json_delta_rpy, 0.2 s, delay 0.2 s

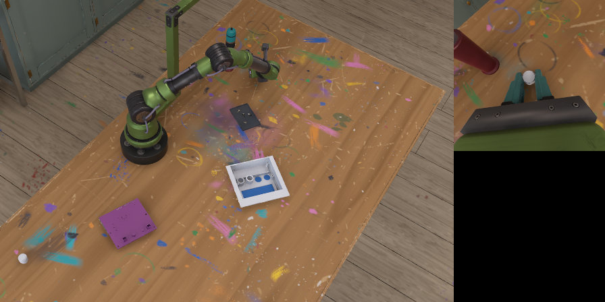R 127 548 24, -53 47 -71, 66 75 0, 26. Camera 841 -889 1657, -29 51 -81, 83 56 6

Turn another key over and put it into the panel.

{"arm": {"position": {"x": 23.0, "y": -18.5, "z": 8.3}, "rotation": {"roll": -5.7, "pitch": -6.5, "yaw": 0.3}, "grip": 0.22}}
